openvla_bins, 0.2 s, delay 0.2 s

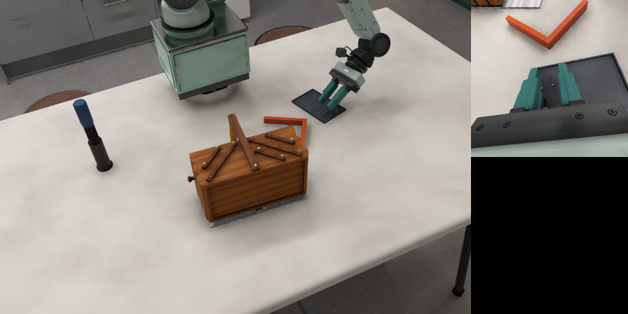R 282 -168 1383, -62 78 10, -58 -54 61, 28. Camera 920, -8 -71 -70

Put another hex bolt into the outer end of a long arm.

128 132 132 128 128 128 32
